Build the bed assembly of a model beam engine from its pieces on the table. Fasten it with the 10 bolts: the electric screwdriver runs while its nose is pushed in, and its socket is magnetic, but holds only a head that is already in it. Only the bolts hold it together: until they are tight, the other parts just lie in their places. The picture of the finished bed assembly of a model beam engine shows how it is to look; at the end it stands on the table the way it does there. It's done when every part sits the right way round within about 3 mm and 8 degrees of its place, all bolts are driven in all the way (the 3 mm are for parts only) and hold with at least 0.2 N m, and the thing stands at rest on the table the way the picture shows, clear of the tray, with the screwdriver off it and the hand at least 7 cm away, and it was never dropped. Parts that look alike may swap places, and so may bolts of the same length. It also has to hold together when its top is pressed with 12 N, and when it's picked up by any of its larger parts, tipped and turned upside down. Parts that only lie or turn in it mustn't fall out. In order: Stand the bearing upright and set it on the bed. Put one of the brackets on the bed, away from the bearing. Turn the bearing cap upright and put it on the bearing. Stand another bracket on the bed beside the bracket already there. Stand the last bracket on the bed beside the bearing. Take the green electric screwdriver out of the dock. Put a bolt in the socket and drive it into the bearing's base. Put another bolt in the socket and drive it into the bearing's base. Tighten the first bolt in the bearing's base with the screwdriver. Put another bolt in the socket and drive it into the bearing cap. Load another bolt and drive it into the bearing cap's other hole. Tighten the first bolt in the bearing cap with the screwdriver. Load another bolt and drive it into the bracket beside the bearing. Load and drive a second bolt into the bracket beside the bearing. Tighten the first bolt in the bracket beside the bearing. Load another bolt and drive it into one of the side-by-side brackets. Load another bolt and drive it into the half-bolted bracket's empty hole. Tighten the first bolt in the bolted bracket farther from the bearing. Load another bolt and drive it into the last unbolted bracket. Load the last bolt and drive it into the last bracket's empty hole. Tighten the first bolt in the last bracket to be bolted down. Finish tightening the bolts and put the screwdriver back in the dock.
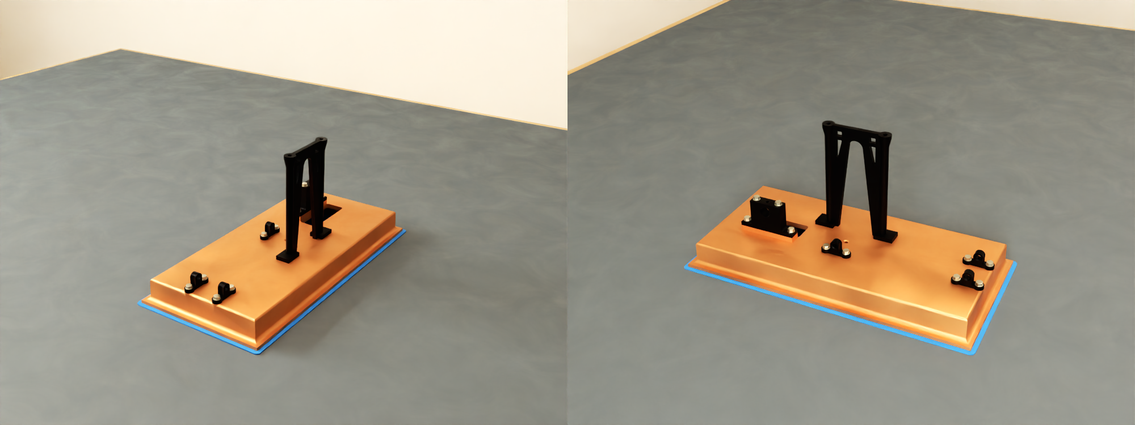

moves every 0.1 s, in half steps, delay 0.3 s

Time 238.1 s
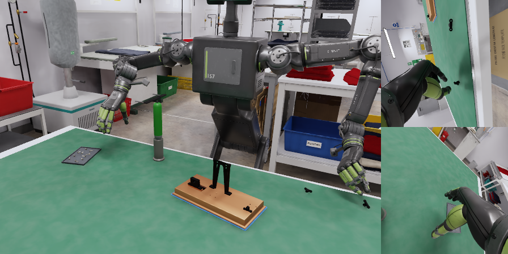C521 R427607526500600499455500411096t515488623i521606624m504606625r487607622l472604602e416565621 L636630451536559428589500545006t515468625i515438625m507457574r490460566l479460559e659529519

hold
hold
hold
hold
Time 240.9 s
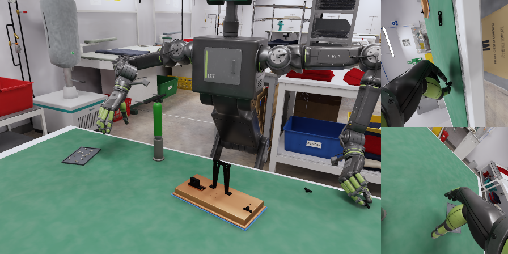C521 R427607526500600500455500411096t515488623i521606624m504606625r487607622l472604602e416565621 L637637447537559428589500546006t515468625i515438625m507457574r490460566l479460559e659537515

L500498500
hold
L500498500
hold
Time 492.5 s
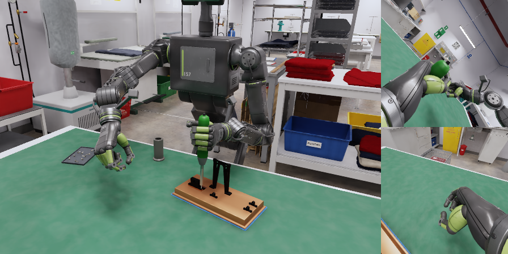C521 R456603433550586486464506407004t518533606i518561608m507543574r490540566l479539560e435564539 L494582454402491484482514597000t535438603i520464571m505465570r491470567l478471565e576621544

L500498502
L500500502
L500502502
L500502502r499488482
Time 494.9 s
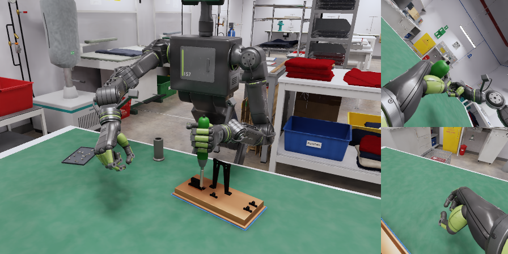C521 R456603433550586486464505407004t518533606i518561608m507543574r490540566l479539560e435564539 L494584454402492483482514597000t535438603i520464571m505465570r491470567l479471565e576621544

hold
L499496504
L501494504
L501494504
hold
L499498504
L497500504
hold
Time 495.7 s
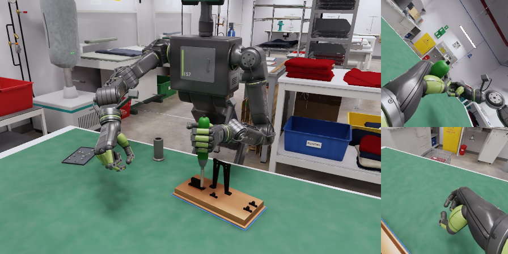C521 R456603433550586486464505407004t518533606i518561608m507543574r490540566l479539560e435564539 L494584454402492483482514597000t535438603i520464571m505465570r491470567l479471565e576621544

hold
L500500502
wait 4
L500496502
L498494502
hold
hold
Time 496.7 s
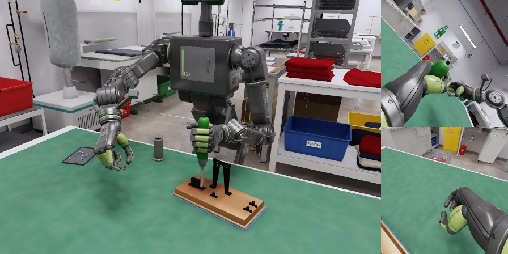C521 R456603433550586486464505407004t518533606i518561608m507543574r490540566l479539560e435564539 L494584454402492484483514597000t535438603i520464571m505465570r491470567l479471565e576621544

L499496504
L499500504
hold
hold
hold
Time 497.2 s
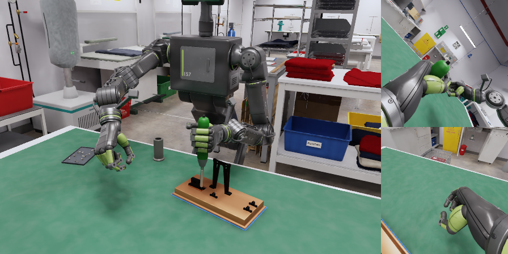C521 R456603433550586486464505407004t518533606i518561608m507543574r490540566l479539560e435564539 L494584454402492483482514597000t535438603i520464571m505465570r491470567l479471565e576621544

hold
hold
Lr499488482
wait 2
L498500502
L496500501
L495502503
L496502501
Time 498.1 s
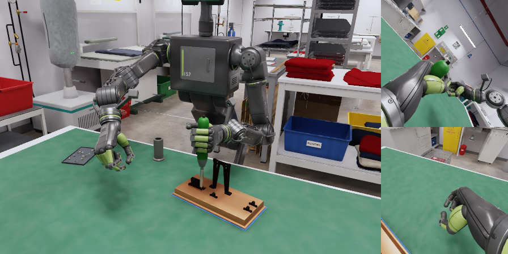C521 R456603433550586486464505407004t518533606i518561608m507543574r490540566l479539560e435564539 L494584454402492483482514597000t535438603i520464571m505465570r491470567l479471565e576621544

L498504502
L498504502
Lm499490485
L498502502
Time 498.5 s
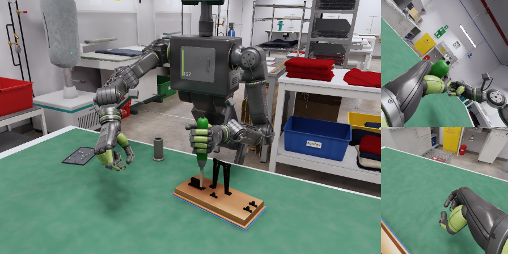C521 R456603433550586486464505407004t518533606i518561608m507543574r490540566l479539560e435564539 L493585454402493483483514597000t535438603i520464571m506465570r491470567l479471565e575621544

L498502502
hold
L498502502
L498504502r499488483
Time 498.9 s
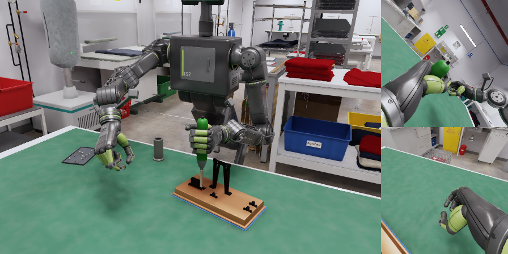C521 R456603433550586486464505407004t518533606i518561608m507543574r490540566l479539560e435564539 L493585454402493483482514597000t535438603i520464571m505465570r491470567l479471565e575621544

hold
hold
Lm500490485
hold
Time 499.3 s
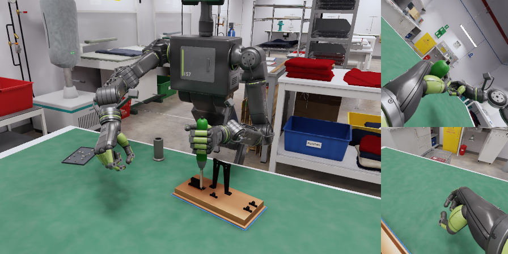C521 R456603433550586486464505407004t518533606i518561608m507543574r490540566l479539560e435564539 L493585454402494483482514597000t535438603i520464571m505465570r491470567l479471565e575621544

hold
hold
hold
hold
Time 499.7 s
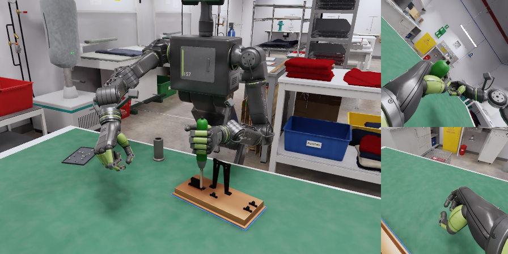C521 R456603433550586486464505407004t518533606i518561608m507543574r490540566l479539560e435564539 L493585454402494483482514597000t535438603i520464571m506465570r491470567l479471565e575621544

hold
hold
hold
hold
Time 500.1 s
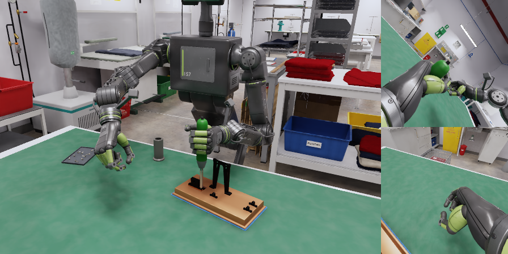C521 R456603433550586486464505407004t518533606i518561608m507543574r490540566l479539560e435564539 L493586454402494483482514597000t535438603i520464571m506465570r491470567l479471565e575621544

hold
L499500504
hold
hold
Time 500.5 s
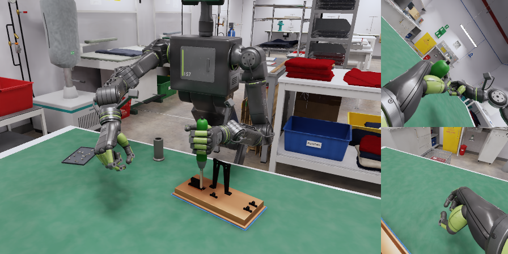C521 R456603433550586486464505407004t518533606i518561608m507543574r490540566l479539560e435564539 L493586454402494483482514597000t535438603i520464571m506465570r491470567l479471565e575621544

hold
hold
hold
hold
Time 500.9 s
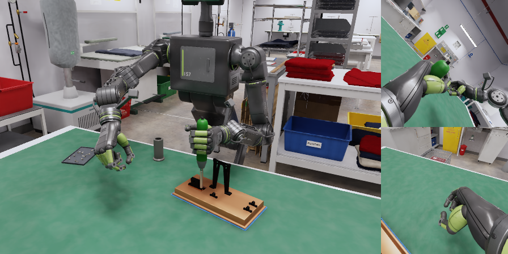C521 R456603433550586486464505407004t518533606i518561608m507543574r490540566l479539560e435564539 L493586454402493483482514597000t535438603i520464571m506465570r491470567l479471565e575621544

Lr498488483
hold
hold
hold
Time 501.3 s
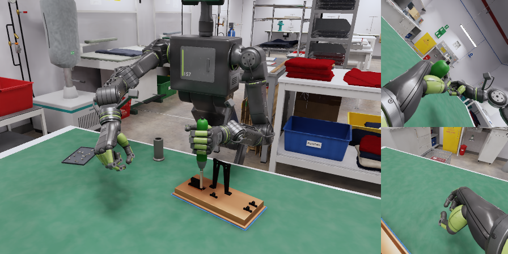C521 R456603433550586486464505407004t518533606i518561608m507543574r490540566l479539560e435564539 L493586454402493483482514597000t535438603i520464571m506465570r491470567l479471565e575621544

hold
hold
hold
hold
hold
Lm499490485r499488483
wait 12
Lm500490485
hold
hold
hold
hold
hold
hold
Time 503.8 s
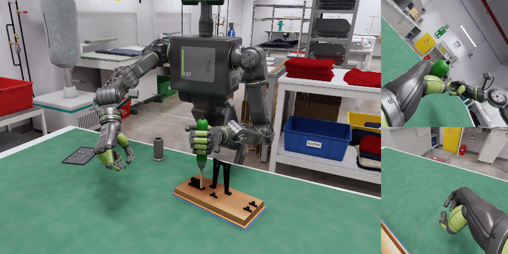C521 R456603433550586486464505407004t518533606i518561608m507543574r490540566l479539560e435564539 L493586454402493483482514597000t536438603i520464571m506465570r491470567l479471565e575621544

hold
hold
hold
hold
hold
Li502491487
hold
hold
hold
Li501491487
hold
hold
hold
hold
hold
hold
hold
hold
hold
hold
hold
hold
hold
hold
Lm499490486
hold
hold
hold
hold
hold
Li501491487m500490485
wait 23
Ll499490483
hold
hold
Lr499488482
hold
Ll500490482
hold
hold
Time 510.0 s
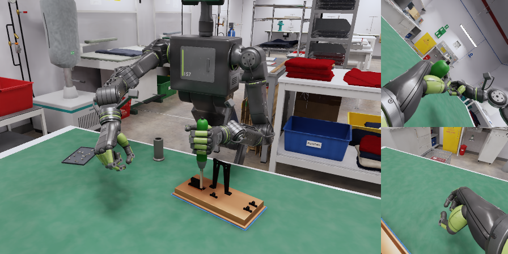C521 R456603433550586486464505407004t518533606i518561608m507543574r490540566l479539560e435564539 L493586454402493483482514597000t535438603i520464571m506465571r491470567l479471565e575621544

hold
hold
hold
Li500491486
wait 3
Li501491486
Lt499496498m499490484
hold
Lt499497498
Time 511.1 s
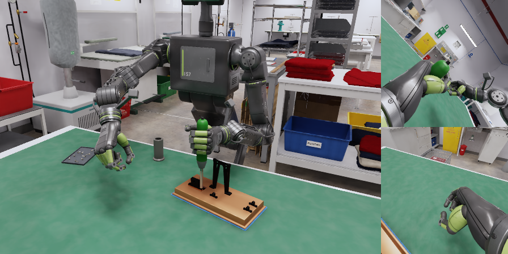C521 R456603433550586486464505407004t518533606i518561608m507543574r490540566l479539560e435564539 L493586454402493483482514597000t535438603i519464570m506465570r491470567l479471565e575621544

Lr499488483
Li501491487
Lt499497499
hold
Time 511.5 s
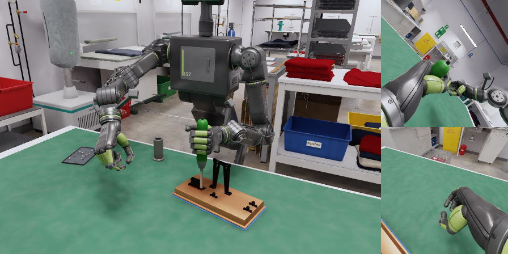C521 R456603433550586486464505407004t518533606i518561608m507543574r490540566l479539560e435564539 L493586454402493483482514597000t535437603i519464570m505465570r491470567l479471565e575621544

hold
hold
Lt499497498i502491487
hold
Lm500490485
hold
hold
hold
Li501491487
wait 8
Lr498488483
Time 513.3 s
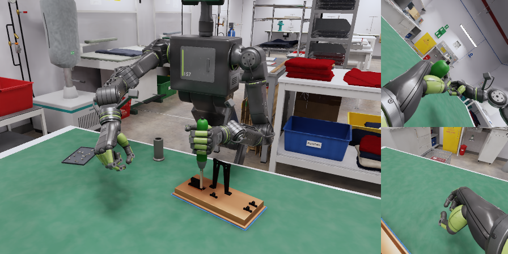C521 R456603433550586486464505407004t518533606i518561608m507543574r490540566l479539560e435564539 L493586454402493483482514597000t536438603i520464570m506465570r491470567l479471565e575621544

hold
hold
hold
hold
hold
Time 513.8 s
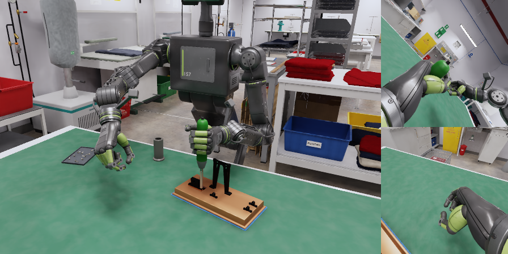C521 R456603433550586486464505407004t518533606i518561608m507543574r490540566l479539560e435564539 L493586454402493483482514597000t536438603i520464570m506465570r491470567l479471565e575621544

Ll500490481
Li501491487
hold
R494498511500502502500 L500498502r499488483
R483502527502506502500 L502494502
R467510547505512505500 L502490502
R451516566508518510500 L501490504
R443520577508520510500 L501488504
R441520581508520510500 L501484504
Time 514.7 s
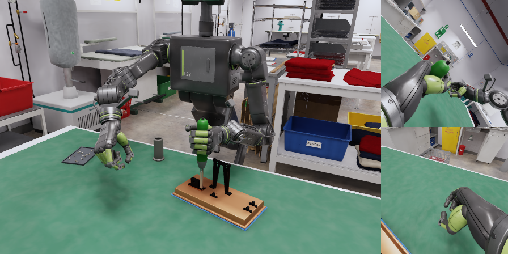C521 R454603437548587485461506408004t518533606i518561608m507543574r490540566l479539560e427567544 L494585454402493483482514598000t536438603i520464570m506465570r491470567l479471565e575621544

R440520583510522510500 L499482504
R443522581510522510500e448508553 L499484504
R445522577510522510500 L500484502
R443522577510522510500 L500482500
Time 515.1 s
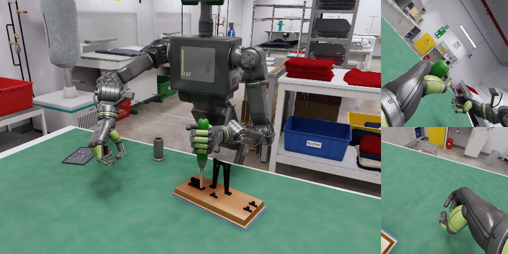C521 R443608451540590484448507415004t518533606i518561608m507543574r490540566l479539560e415572554 L494584454402492483482514597000t536438603i520464570m505465570r491470567l479471565e576621544

R443522577510520510500 L500480502
R443522577510520510500 L501480504
R445522579510522510500 L502484502
R445520579512522512500e471496550
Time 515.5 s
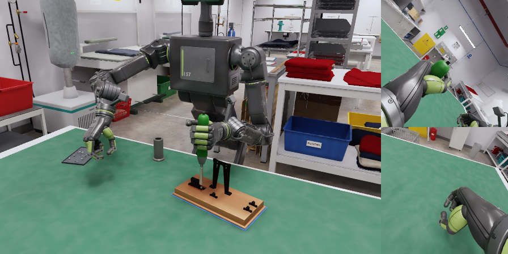C521 R430613468530594484434508426004t518533606i518561608m507543574r490540566l479539560e405574566 L494581454402491484482514597000t536438603i520464570m505465570r491470567l479471565e574621543

R447518578510520512500
R448518576510520510500 Ll499490482
R446522575510522510500
R446520575510522510500
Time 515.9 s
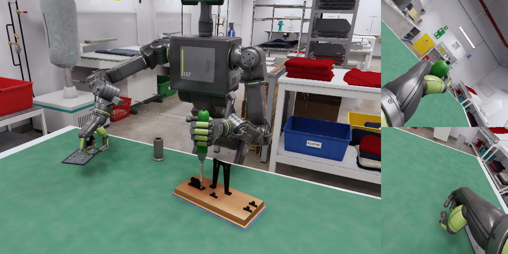C521 R417618486519597488422508438004t518533606i518561608m507543574r490540566l479539560e398575579 L494579454402491484482514597000t536438603i520464570m505465570r491470567l479471565e573621543

R446522575510522510500 Ll500490482
R448524576510522512500e486492544
R448526572510520512500
R449528566508518510500
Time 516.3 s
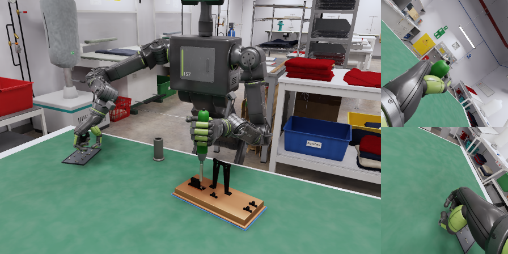C521 R405623503510599492412505453004t518533606i518561608m507543574r490540566l479539560e393575590 L494579454402491484483514597000t536438603i520464570m505465570r491470567l478471565e573621543

R462530552507514507500
R482532529504508503500
R496526511
hold
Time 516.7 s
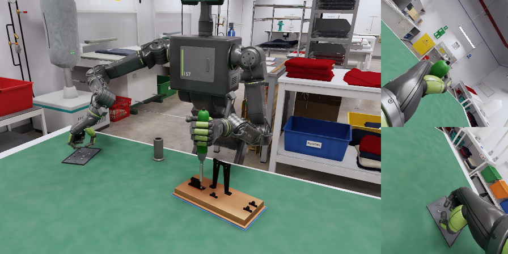C521 R392630520501600499405500468004t518533606i518561608m507543574r490540566l479539560e391574602 L494579454402491484483514597000t536438603i520464570m505465570r491470567l479471565e573621543

hold
L502496502
hold
R502498500
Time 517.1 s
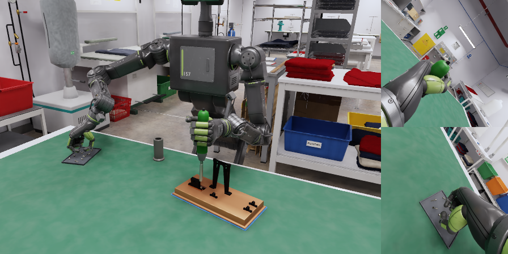C521 R390635523500600500404500470004t518533606i518561608m507543574r490540566l479539560e391575603 L494579454402491484482514597000t536438603i520464570m505465570r491470567l479471565e573621543

hold
hold
Lm499490485
hold
hold
hold
hold
Lm500490485
hold
hold
hold
hold
hold
hold
hold
hold
hold
Li501491488
hold
hold
hold
hold
Lr499488483
hold
hold
hold
hold
Ll500490481
hold
Li502491487
hold
hold
hold
hold
hold
Li501491487
hold
hold
hold
hold
hold
hold
hold
hold
hold
Ll500490482
hold
hold
hold
hold
hold
hold
hold
hold
hold
hold
hold
hold
hold
hold
Li501491487
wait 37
R502500498
R503506492
R504512487
R505516483500498502500
R507518485
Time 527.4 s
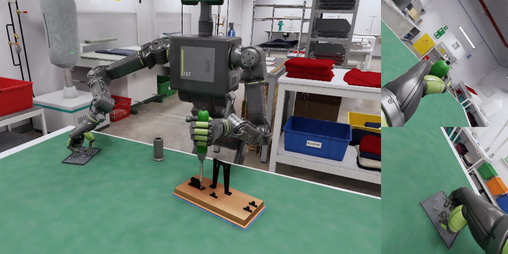C521 R391636522500600500404500470004t518533606i518561608m507543574r490540566l479539560e391575602 L494579454402491484482514597000t536438603i520464571m505465570r491470567l479471565e573621543

R505514493
R502510500
R502508502
R502504502
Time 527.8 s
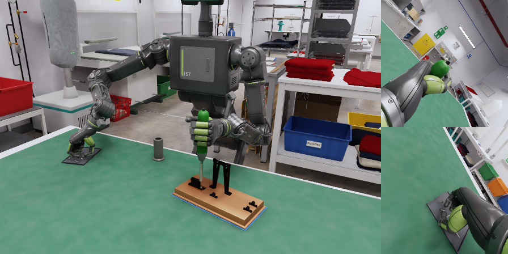C521 R391640518500600500405500470004t518533606i518561608m507543574r490540566l479539560e393578599 L494579454402491484482514597000t536438603i520464571m505465570r491470567l479471565e573621543

hold
Rt500505500i500495500
hold
Ri501495500
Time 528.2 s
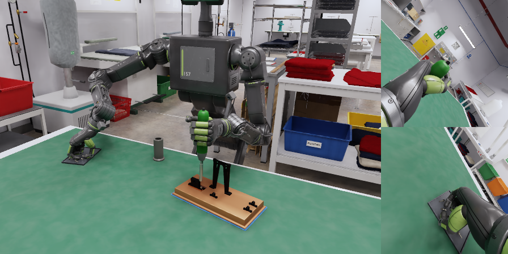C521 R391641519500600500405499470004t518533606i518561608m507543574r490540566l479539560e393578599 L494579454402491484482514597000t536438603i520464571m505465570r491470567l479471565e573621543

Ri501495500
Ri501495500
Rt500501500
Rt500503500i500497499
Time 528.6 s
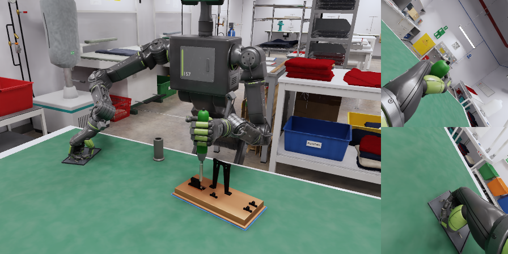C521 R391641519500600500405499470000t518538606i519555608m507543574r490540566l479539560e393578599 L494579454402491484482514597000t536438603i520464571m505465570r491470567l479471565e573621543

Rt500504500
Rt500500499i500499499
R502498502500506500500t500501498i500497498m500500498r500500499l500500499
R502498502500514500500i501497498m500500497r500500497l500500498e503500486
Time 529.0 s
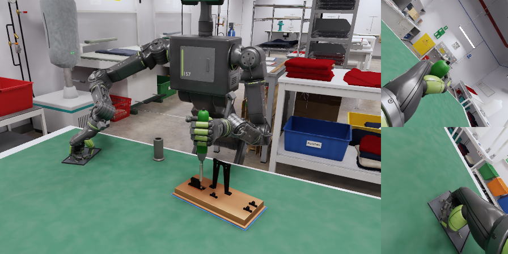C521 R391641519500600500405499470000t517539607i519552608m507543574r490540566l479539560e393578599 L494579454402491484482514597000t536438603i520464571m505465570r491470567l479471565e573621543

R500498502500522500500l500500497
R498496500500528500500t501503499m500500497r500500497 Lm500490485
R502498500500530500500r500501498l500501498
R504498503502530500500
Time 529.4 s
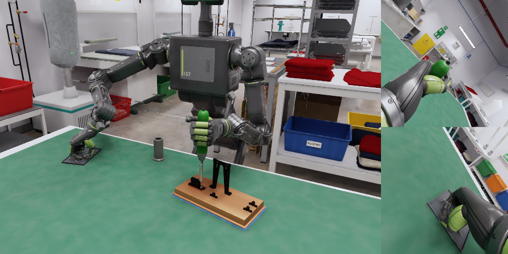C521 R391641519500600500402500479000t517538606i519552608m507543572r490540564l479539558e394579597 L494579454402491484482514597000t536438603i520464571m505465570r491470567l479471565e573621543

R504496503500528500500
R502496500500524500500
R502498500500520500500
R500498502500514502500
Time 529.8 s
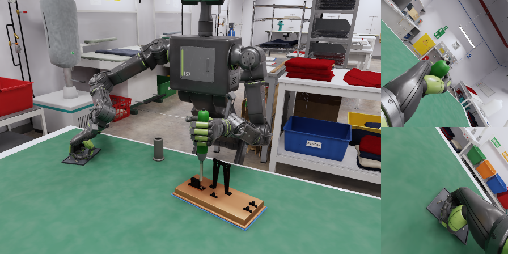C521 R391641519500600500400500502000t518538606i520552608m507543570r490541562l479540556e396582592 L494579454402491484482514597000t536438603i520464571m506465570r491470567l479471565e573621543

R500498502502508502500
R502498502500502500500t500502499i500498499
Rt500501500i500499500
R502498502500500500500t500499500i500501500
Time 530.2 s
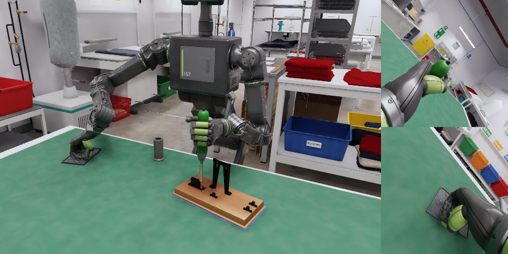C521 R391641519499600500401499513000t518538606i520552608m507543570r490541562l479540556e398583589 L494579454402491484482514597000t536438603i520464571m506465570r491470567l479471565e573621543

Rt500497500i500503500
Rt500494501i499508500m500500501r500500501l500500501
Rt500496500m500500502r500500502l500500502
Rt500498500m500500503r500499503
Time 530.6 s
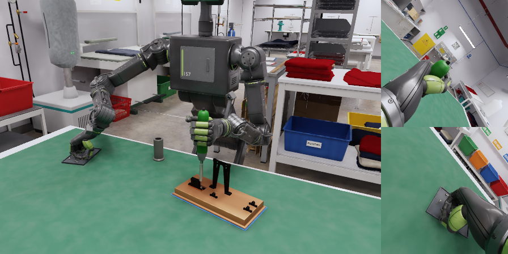C521 R391641519500600500401500513000t518538607i520552608m507543570r490541562l479540556e398583589 L494579454402491484482514597000t536438603i520464571m506465570r491470567l479471565e573621543

Rm499500503r500499503l500500502
Rr500500502
R500490502r500500501l500499501
R500480502m500500501r500500501
